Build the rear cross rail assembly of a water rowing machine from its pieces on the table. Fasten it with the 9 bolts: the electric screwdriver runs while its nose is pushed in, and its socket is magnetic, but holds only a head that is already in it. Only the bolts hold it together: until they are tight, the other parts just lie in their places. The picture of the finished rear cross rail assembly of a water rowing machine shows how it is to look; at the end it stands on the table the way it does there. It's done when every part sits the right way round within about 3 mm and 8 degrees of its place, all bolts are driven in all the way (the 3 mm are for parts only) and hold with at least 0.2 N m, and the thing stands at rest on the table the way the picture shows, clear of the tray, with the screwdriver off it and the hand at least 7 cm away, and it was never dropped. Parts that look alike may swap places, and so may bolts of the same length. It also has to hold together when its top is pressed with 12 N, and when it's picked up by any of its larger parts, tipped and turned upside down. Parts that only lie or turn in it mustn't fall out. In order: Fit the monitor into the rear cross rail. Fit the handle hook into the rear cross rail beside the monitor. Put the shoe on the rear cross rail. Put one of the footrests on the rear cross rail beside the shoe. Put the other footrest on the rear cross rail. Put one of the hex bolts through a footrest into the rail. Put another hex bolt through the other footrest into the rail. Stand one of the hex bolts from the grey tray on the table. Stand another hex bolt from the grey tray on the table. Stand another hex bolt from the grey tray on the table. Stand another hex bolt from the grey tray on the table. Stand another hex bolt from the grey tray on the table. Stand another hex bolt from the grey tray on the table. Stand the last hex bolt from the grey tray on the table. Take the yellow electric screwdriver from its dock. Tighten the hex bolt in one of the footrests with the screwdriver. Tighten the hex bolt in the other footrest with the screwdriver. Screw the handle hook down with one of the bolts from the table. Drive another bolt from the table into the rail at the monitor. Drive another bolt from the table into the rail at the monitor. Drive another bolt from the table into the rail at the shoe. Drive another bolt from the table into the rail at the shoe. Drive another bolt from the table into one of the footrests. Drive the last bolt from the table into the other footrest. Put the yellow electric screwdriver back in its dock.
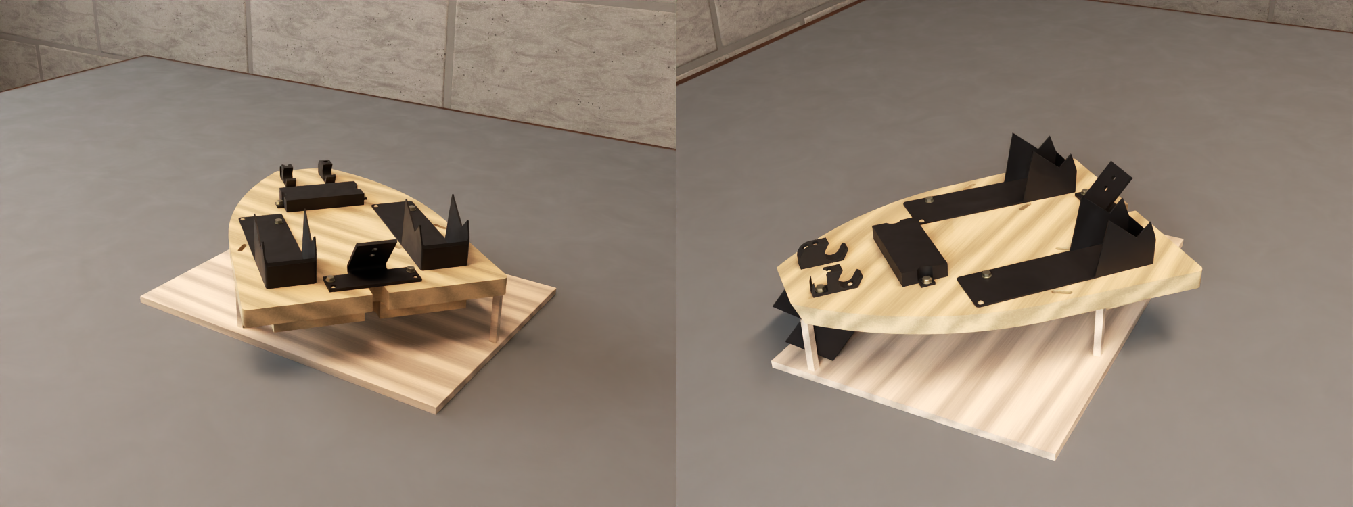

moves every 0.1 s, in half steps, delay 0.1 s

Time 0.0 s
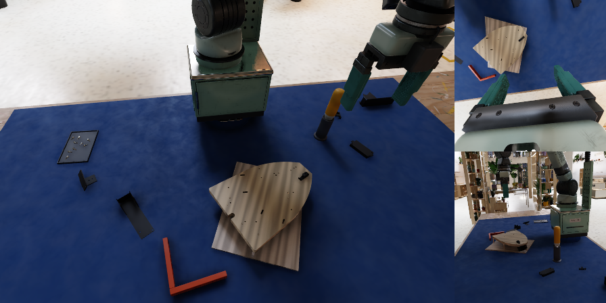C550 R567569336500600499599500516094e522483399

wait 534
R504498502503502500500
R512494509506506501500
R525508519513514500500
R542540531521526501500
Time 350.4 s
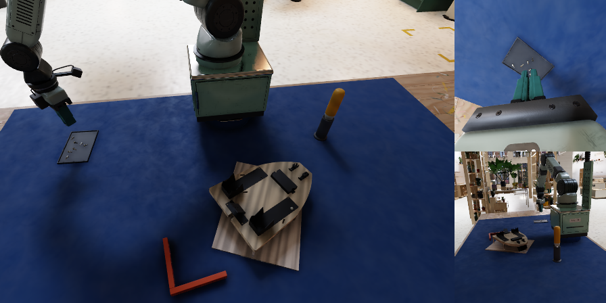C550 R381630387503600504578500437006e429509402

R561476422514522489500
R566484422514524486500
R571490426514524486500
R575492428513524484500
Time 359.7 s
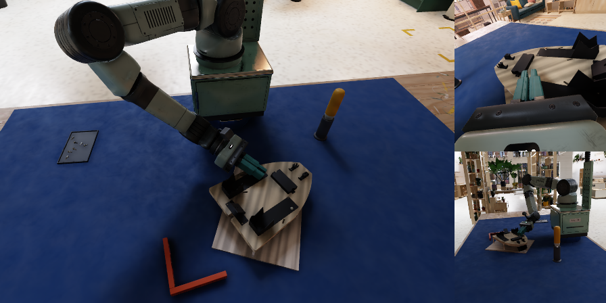C550 R528639347583532453450503414006e435552366

R500502500
R500502500
R500502500
R500502500
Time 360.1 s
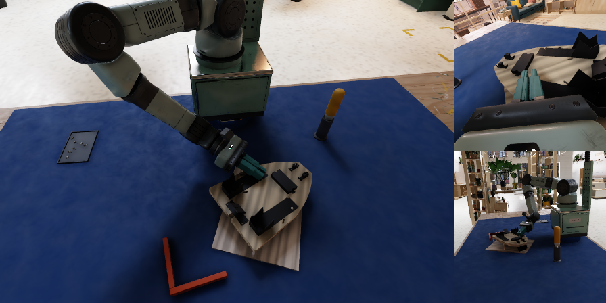C550 R528640347583531453450503414006e435552366

hold
hold
hold
hold
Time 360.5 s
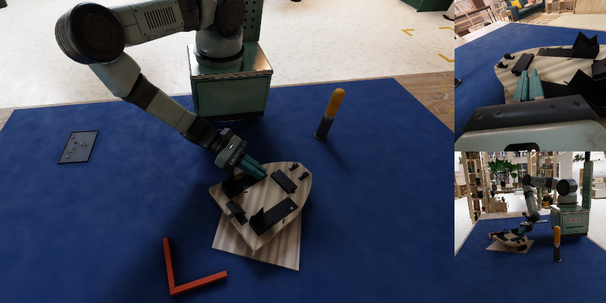C550 R528640347583531453450503414006e435553366

hold
Re562472456
hold
hold
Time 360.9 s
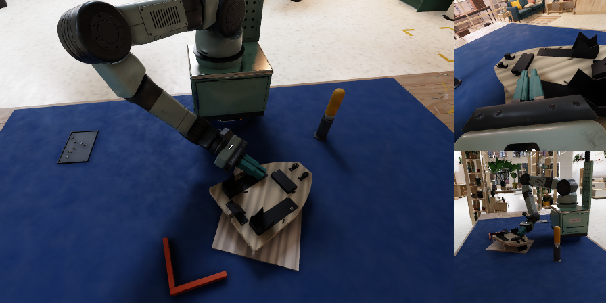C550 R528640347583531453450503413006e443549360

R500502500
hold
hold
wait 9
Re524492486
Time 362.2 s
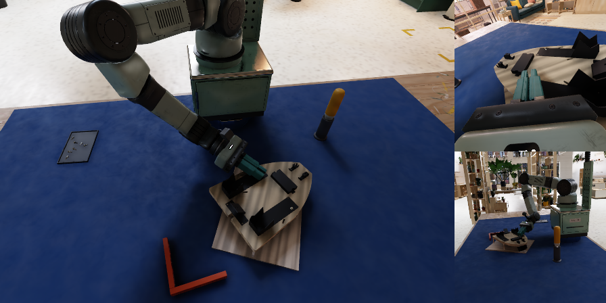C550 R528640347583531453450503414006e443549360

R500502500500500500515
R502502499500500500508
hold
hold
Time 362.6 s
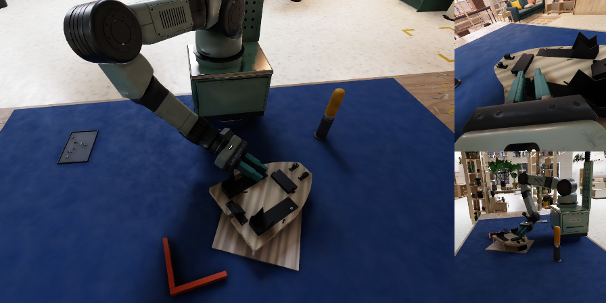C550 R528639346583531453450503414014e446548359

hold
hold
hold
hold
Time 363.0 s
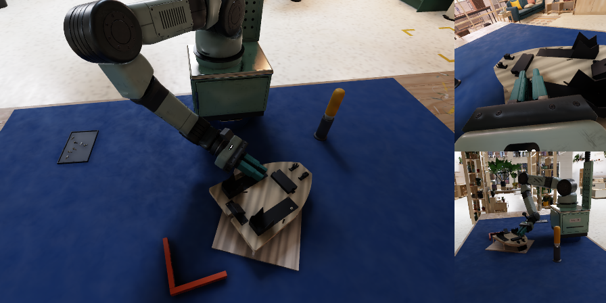C550 R528640346583531453450503414014e446548359

hold
hold
hold
Re515494490
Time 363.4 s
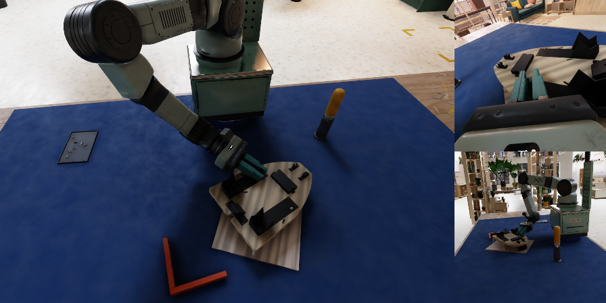C550 R528640346583531453450503414014e446548359

hold
hold
R498502501501500502500
hold
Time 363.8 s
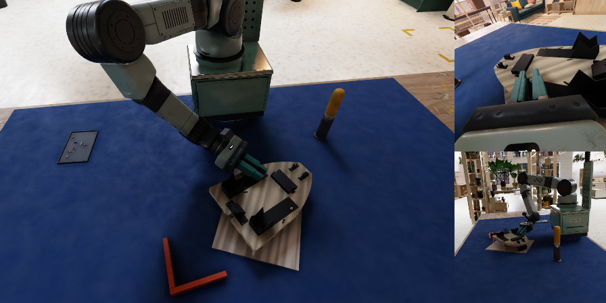C550 R528639346583531453450503414014e448547357

hold
hold
hold
hold
